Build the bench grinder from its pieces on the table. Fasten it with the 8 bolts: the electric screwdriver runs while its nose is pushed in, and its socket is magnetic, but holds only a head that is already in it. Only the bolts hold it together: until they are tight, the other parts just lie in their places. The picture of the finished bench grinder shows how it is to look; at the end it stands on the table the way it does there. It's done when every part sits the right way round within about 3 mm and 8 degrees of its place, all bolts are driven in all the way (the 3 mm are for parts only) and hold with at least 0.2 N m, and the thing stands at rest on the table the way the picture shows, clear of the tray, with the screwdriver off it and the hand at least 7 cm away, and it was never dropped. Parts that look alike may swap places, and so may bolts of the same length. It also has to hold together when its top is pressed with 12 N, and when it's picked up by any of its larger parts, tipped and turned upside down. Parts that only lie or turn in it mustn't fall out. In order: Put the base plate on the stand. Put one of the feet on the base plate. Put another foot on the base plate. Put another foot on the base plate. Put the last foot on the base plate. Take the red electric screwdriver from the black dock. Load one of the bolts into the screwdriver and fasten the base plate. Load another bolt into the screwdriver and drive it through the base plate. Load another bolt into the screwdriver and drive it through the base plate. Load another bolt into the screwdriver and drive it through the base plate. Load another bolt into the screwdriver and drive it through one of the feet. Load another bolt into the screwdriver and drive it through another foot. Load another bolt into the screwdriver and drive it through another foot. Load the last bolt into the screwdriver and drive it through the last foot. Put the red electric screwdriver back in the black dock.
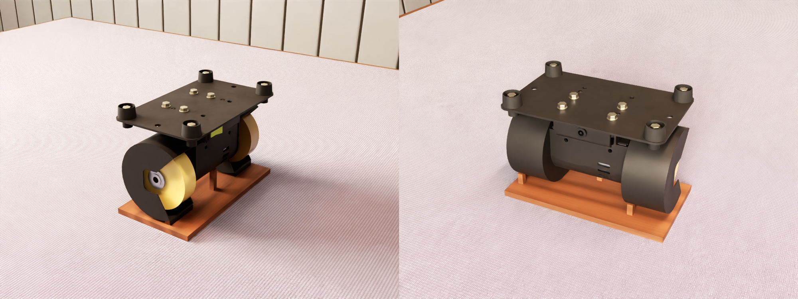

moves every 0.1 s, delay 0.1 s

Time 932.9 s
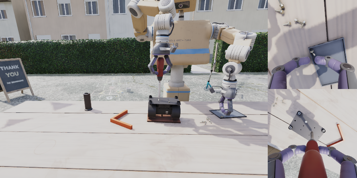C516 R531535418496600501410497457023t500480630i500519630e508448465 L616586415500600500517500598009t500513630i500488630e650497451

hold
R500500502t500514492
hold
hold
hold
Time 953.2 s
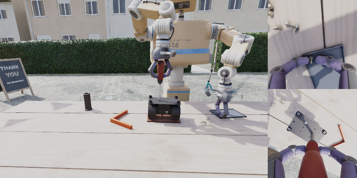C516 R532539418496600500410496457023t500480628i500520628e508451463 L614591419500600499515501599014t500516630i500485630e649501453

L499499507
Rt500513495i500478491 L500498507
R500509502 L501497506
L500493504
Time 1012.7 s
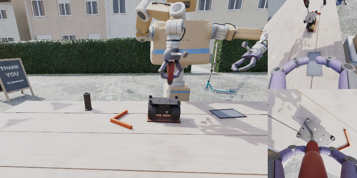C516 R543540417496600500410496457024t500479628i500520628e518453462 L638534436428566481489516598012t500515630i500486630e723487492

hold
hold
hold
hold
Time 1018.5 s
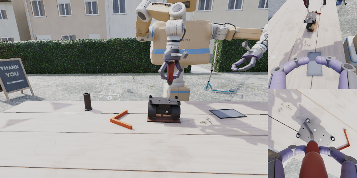C516 R543541416496600500410496457024t500479629i500520629e518453462 L638534436428566481489516598012t500515630i500486630e723487492

R500488503
R500480503t500514493
R500473503
R500474504
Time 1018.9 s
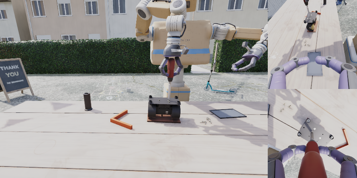C516 R544534417496600500410496457024t500479630i500519630e519449463 L638534435428566481489516598012t500515630i500486630e723487492

R499481503i500478487
R498489502
R498495502
hold
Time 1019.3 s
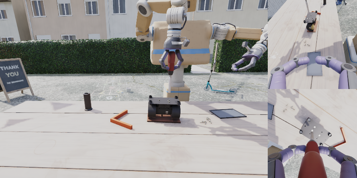C516 R544529417496600501410496457024t500479630i500519630e520446465 L638534436428566481489516598012t500515630i500486630e723487492

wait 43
Ri500478488
hold
hold
hold
hold
hold
hold
hold
hold
hold
hold
hold
hold
hold
hold
hold
hold
hold
hold
hold
hold
hold
hold
hold
hold
hold
hold
hold
hold
hold
hold
hold
hold
hold
hold
hold
hold
hold
hold
hold
hold
hold
hold
B500496497
B501484486
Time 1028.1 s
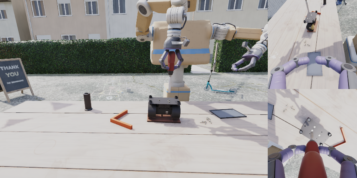C516 R543529417496600501410496457024t500479630i500519630e519446465 L637534435428566481489516598012t500515630i500486630e722487492

B502469473
B503458463
B503452458
B502451458
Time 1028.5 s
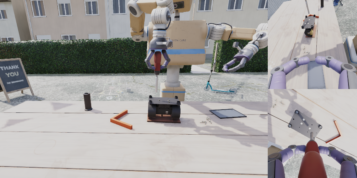C516 R518529422496600501406497465024t500479630i500519630e494446473 L613534432426566488498516599012t500515630i500486630e700487478

B502459465
B502472476
hold
hold
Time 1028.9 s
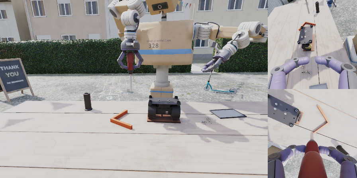C516 R493529429497600501404497474024t500479630i500519630e479446480 L588534431426567494507516598012t500515630i500486630e684487471

hold
hold
L496498502500500500500
hold
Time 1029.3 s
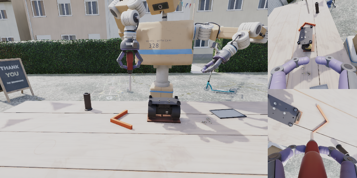C516 R494529429496600502404496474024t500479630i500519630e479446480 L590534430425566494507516598012t500515630i500486630e684487471

hold
hold
hold
hold
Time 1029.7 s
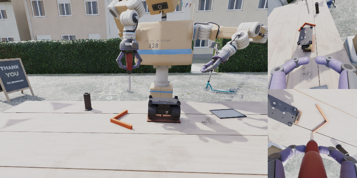C516 R494529429496600502404496474024t500479630i500519630e479446480 L590534430425566494506516599012t500515630i500486630e684487471

hold
hold
hold
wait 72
R499498504500501498500 L499499497498503499500
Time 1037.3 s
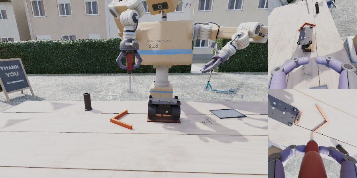C516 R494529429496600501404496474024t500479630i500519630e479446480 L590534430425566494506516599012t500515630i500486630e684487471

R499498506500502496500 L498500492497507497500t500499500
R497500509500504493500 L497502484494513494500t500497499i500503499
R497501511500506490500 L497506478491519492500t500495498i500507497
R497502514501508487500 L496512475490523491500t500493497i500510495
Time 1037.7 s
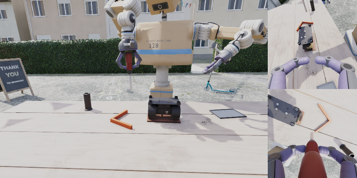C516 R494529432506600501402506480023t500479630i500519630e469446482 L589536423430571502526523594007t500512629i500488629e677488462

R499502517501509485500 L496517473489526489500t500501501i500499501
R498501517501509484500 L495521476488527488500i500496503e455484463
R498501517501509484500i500478487 L495525479487526488500e456478469
R499502518501509484500 L496529480486527488500
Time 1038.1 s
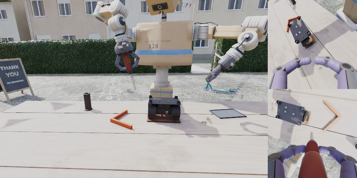C516 R494531438528596500404528493023t500479630i500519630e450452488 L587546413445582515564531571007t500513630i500488630e659483447

R500502516500509484500 L495532482486527488500
R500504516501509484500 L496534486486527488500
R500504516501509484500 L497534488486527488500
R502505515501509484500 L499534490487527488500
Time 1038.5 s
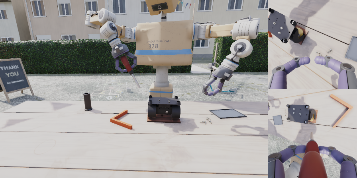C516 R495533444549587494413549506023t500479630i500519630e435462498 L586561406465592516590528532009t500513630i500488631e638481440

R503506514501509484500 L499535492487527488500
R503505511500508486500 L498534493487526489500
R503504509500507488500 L498534495487525489500
R503502505500505492500 L498531498490520491500
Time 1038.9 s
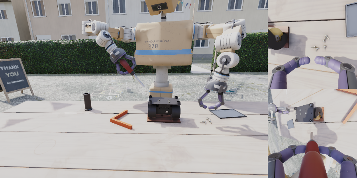C516 R497536449565575487427566516023t500479630i500519630e426472508 L586576402486599508598515490009t500513630i500488631e623485438

R503501503500503495500 L499527499492515494500
R502500502 L500519501495510496500
L501511502497505498500
hold
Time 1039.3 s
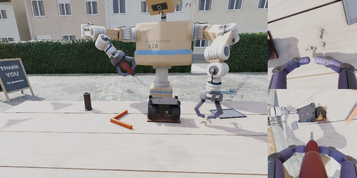C516 R497536449568572485430570518023t500479630i500519630e424474510 L585585401493600503596507473009t500513630i500488631e618489439

L501501502
hold
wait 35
L501499502
L502503502
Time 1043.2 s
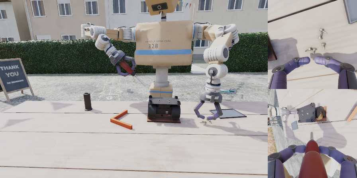C516 R497536449568572485430570518023t500479630i500519630e424474510 L585586401493600502596507473009t500513630i500488631e618490439

L502507502500501500500
L502509503500502500500
L502509502
L502508502
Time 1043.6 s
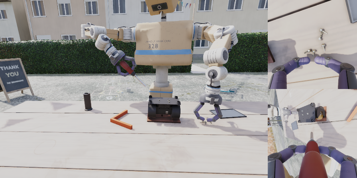C516 R497536449568572485430569518023t500479630i500519630e424474510 L585590402493600503596507471009t500513630i500488631e617493440

L501506501
L501505502
L501505502
L501505501
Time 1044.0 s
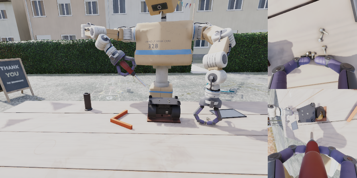C516 R497536449568572485430569518023t500479630i500519630e424474510 L586593401493600502596507471008t500512629i500488631e615495441

L501507501
L502509502t500502503
L502511503t500502503
Lt500497501i500508498
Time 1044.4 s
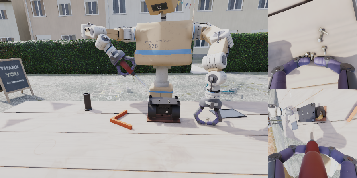C516 R497536449568572485430570518023t500479630i500519630e425474509 L586594401493600502596507472007t500511626i500487629e614496441

Lt500492498i500515493
Lt500489496i500520489
Lt500492498i500515492
Lt500491498i500516492
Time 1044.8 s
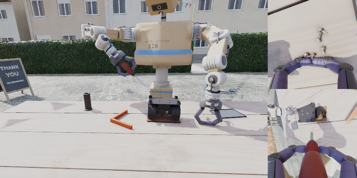C516 R497536449568572486430570518023t500479630i500519630e425474509 L586594401494600502596506472000t500508624i500492626e614496441

hold
hold
hold
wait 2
L500505504
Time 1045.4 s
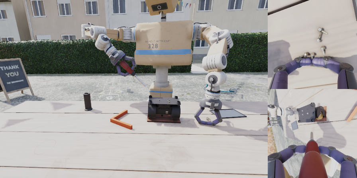C516 R497536449568572485430570518023t500479630i500519630e425474509 L586594401494600502596506472000t500508625i500492626e614496441

L500502504
L500499503
L500497503t500491496i500516490
L500494503t500491495
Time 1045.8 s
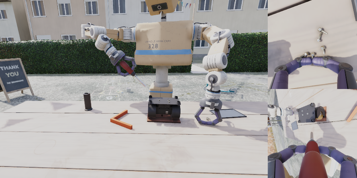C516 R497536449568572486430569518023t500479630i500519630e424474509 L586593401494600502596507471000t500508627i500493628e615495441

L500490503t500491494
L501483503
L501479503
L501485502
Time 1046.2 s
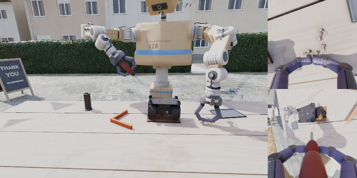C516 R497536449568572485430570518023t500479630i500519630e424474510 L585587401493600502596507471000t500508627i500493628e618491439

hold
hold
hold
hold
hold
